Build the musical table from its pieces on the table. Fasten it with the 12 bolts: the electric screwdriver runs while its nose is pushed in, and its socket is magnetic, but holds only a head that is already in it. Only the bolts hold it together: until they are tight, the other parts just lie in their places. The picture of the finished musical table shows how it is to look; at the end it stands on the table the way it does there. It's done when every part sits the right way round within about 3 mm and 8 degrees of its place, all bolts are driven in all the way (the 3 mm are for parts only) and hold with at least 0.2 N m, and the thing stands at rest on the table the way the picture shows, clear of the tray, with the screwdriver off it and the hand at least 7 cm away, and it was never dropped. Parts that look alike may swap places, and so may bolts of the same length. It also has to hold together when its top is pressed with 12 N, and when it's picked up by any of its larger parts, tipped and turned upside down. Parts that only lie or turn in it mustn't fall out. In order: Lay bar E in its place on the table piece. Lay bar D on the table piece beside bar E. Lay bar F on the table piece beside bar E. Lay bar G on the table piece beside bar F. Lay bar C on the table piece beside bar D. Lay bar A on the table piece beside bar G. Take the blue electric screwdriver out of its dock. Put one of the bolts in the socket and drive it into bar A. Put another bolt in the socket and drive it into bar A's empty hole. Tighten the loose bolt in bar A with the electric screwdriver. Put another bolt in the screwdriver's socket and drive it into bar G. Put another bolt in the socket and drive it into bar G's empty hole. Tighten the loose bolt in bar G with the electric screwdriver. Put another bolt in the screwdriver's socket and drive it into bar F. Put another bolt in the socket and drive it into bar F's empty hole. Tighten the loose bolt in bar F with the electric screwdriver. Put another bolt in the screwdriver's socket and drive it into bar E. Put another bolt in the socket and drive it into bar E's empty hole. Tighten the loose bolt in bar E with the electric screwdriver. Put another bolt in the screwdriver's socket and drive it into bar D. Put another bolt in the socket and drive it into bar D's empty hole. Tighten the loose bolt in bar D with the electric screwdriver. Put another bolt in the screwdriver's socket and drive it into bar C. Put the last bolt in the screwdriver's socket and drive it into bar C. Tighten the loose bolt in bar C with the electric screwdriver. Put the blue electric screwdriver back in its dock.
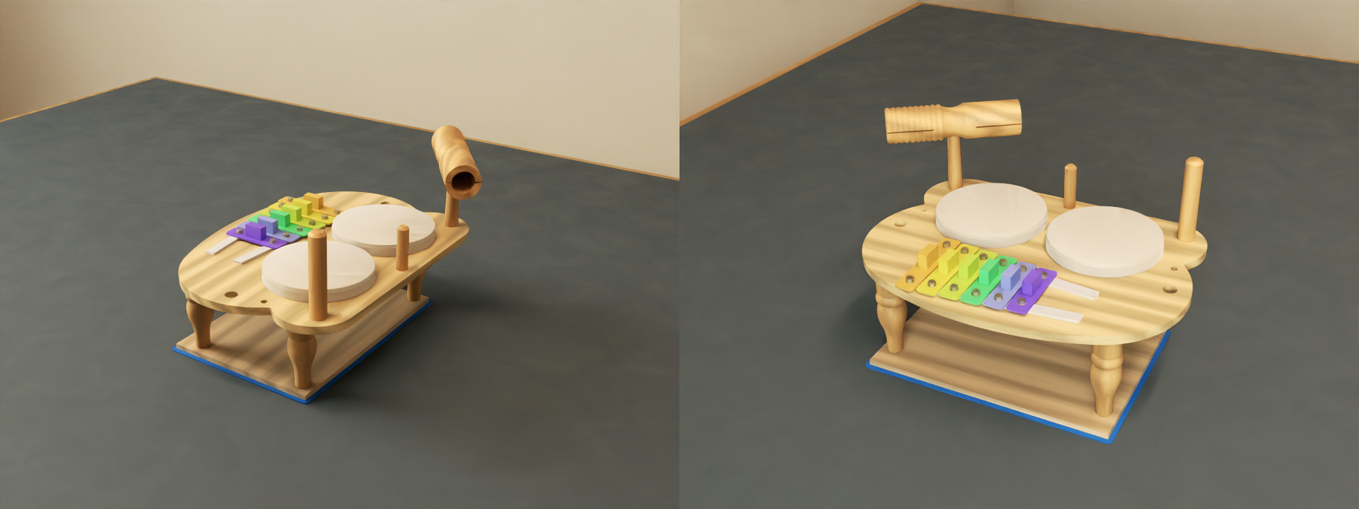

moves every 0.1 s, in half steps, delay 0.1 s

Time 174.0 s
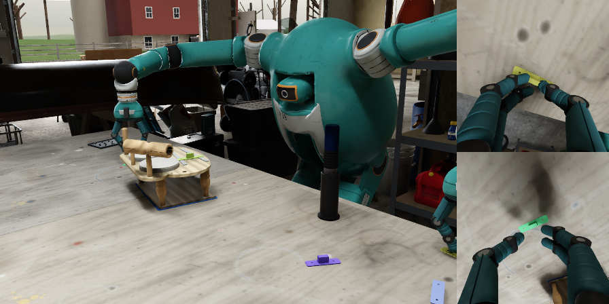C516 R421584569499600500600501505027t500477646i512521647m488521647e448516638 L599590410500600500420500559008t500516645i512487646m488495645e638494463

L467432519500520500500
L452430528500526500500
L446430537500528500500
L443430542500528500500
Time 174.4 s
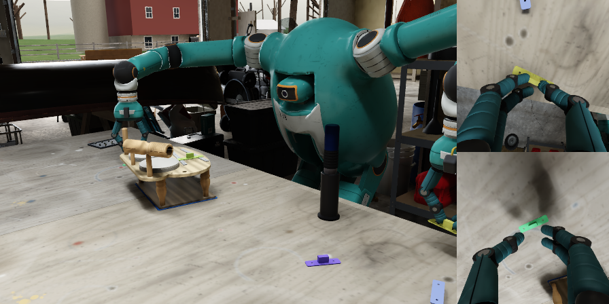C516 R421584569499600500600501505027t500477646i512521647m488521647e448516638 L592576415500600500430500571008t500516645i512487646m488495645e640490466

L441432542500528500500
L439432543502526500500
L441432542502526500500
L443432542500528500500
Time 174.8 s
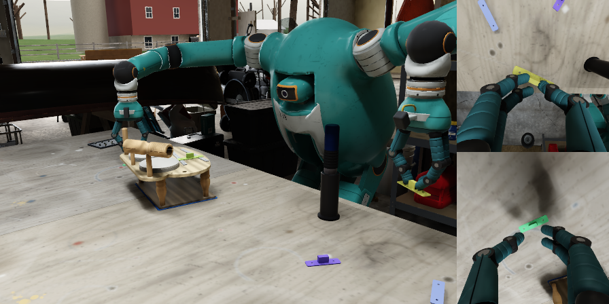C516 R421584569499600500600501505027t500477646i512521647m488521647e448516638 L577559426500600499448500585008t500516645i512487646m488495645e639488466

L443432540500528500500
L441434540502528500500
L435438543502528500500
L430444548502528500500e454508474
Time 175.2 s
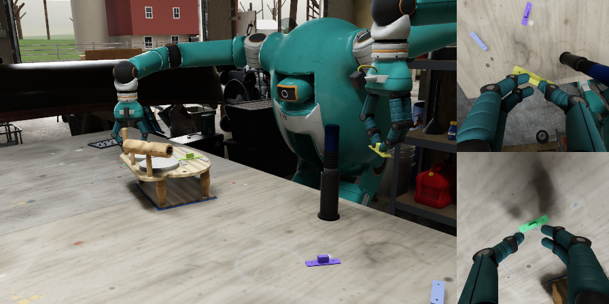C516 R421584569499600500600501505027t500477646i512521647m488521647e448516638 L566546434500600499465500594008t500516645i512487646m488495645e634490463

L425462554500528500500
L420482559500526500500
L418498561502526500500
L418498559500528500500
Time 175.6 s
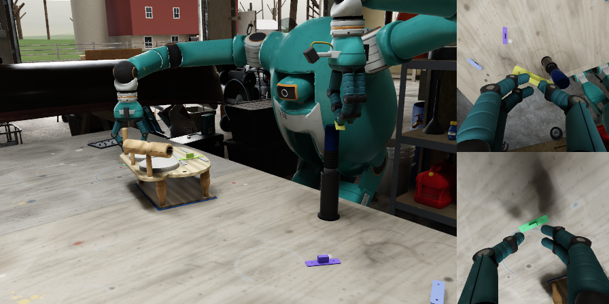C516 R421584569499600500600501505027t500477646i512521647m488521647e448516638 L549539446500600500485500599008t500516645i512487646m488495645e620493456

L418500557500528500500e421514481
L417504555502528502500
L419512555502528502500
L421520556500528502500
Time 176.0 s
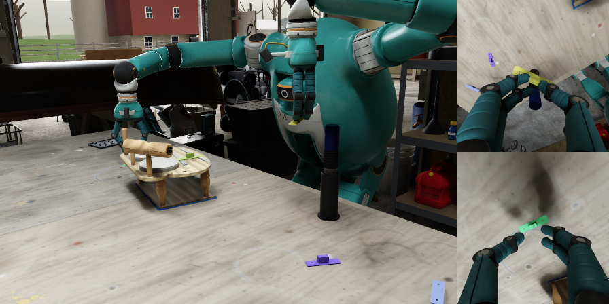C516 R421584569499600500600501505027t500477646i512521647m488521647e448516638 L531540459500600500507500600008t500516645i512487646m488495645e602497453

L421530556500526500500
L419534555500526500500
L418534557500528500500e413518511
L419532557500528502500
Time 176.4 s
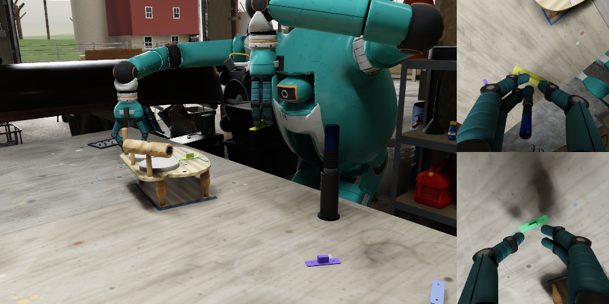C516 R421584569499600500600501505027t500477646i512521647m488521647e448516638 L511547473501600500530500595008t500516645i512487646m488495645e582502454

L421530556500528502500
L425532554500528502500
L423532552498528502500
L421530552498526500500
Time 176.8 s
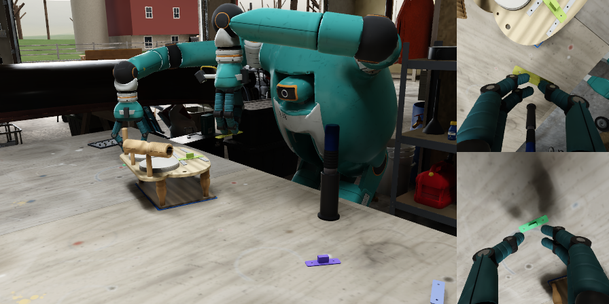C516 R421584569499600500600501505027t500477646i512521647m488521647e448516638 L496553483500600500547500588008t500516645i512487646m488495645e564506460

L423532554500526500500
L429536551500526502500
L445536540500520502500
L465532527500514502500
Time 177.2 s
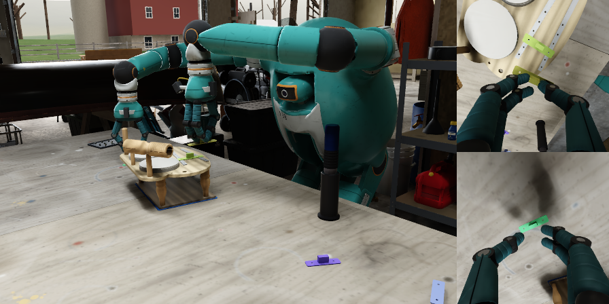C516 R421584569499600500600501505027t500477646i512521647m488521647e448516638 L479562496500600500564500577008t500516645i512487646m488495645e549510470

L482524514
L495514503
L500506498
hold
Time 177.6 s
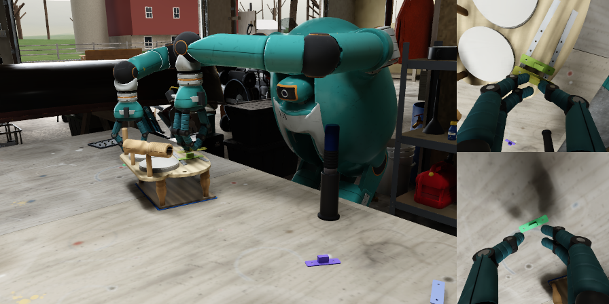C516 R421584569499600500600501505027t500477646i512521647m488521647e448516638 L477565497500600500567500575008t500516645i512487646m488495645e547512471

hold
hold
hold
Li500505498
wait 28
L500502500
L500506500
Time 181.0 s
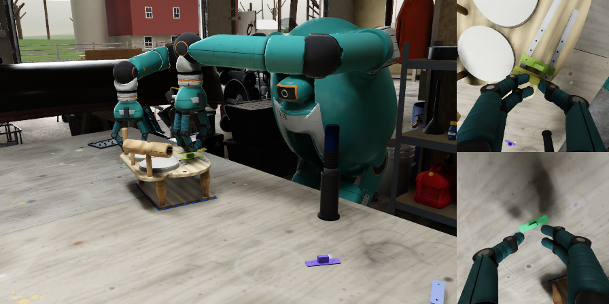C516 R421584569499600500600501505027t500477646i512521647m488521647e448516638 L477566497499600500567500575008t500516645i512487646m488495645e547512471

L500512502500498500500
L502518502500496500500
L502520502500494500500
L500516500
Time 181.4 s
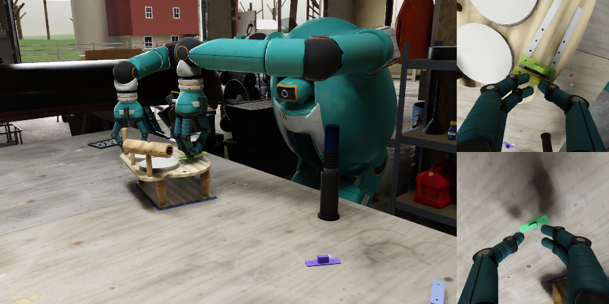C516 R421584569499600500600501505027t500477646i512521647m488521647e448516638 L477569498499600501564500577008t500516645i512487646m488495645e547514471

L498510500500498500500
hold
L500502500
L500502500
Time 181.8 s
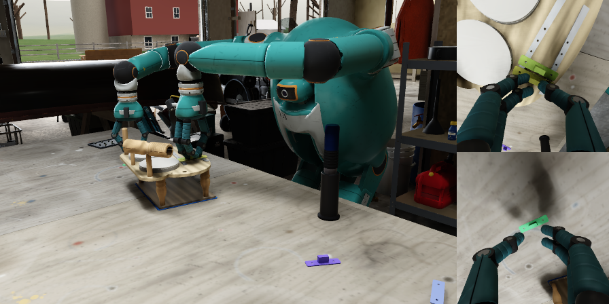C516 R421584569499600500600501505027t500477646i512521647m488521647e448516638 L477571498500600501564500577008t500516645i512487646m488495645e547515471

hold
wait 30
L500502500t500498499
L500504500t500499500i500502499
Lt500501500i500499500
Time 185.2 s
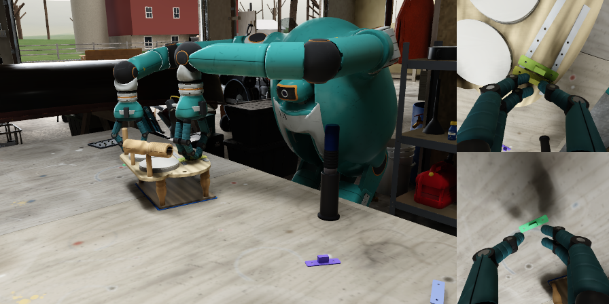C516 R421584569499600500600501505027t500477646i512521647m488521647e448516638 L477571498499600501564500577008t500517645i512487646m488495645e547515471

Lt500502500i500498500m500498500
Lt500503500i500497500m500496500
Lt500504500i500495500m500491501
Lt500501500m500489501
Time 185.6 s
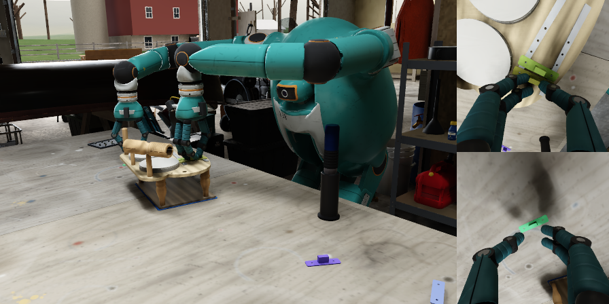C516 R421584569499600500600501505027t500477646i512521647m488521647e448516638 L477571498499600501564500577013t500519645i512485646m488492645e547515471

Li500497500m500491501
Lm500494501
L500498500
L500496500t500501500
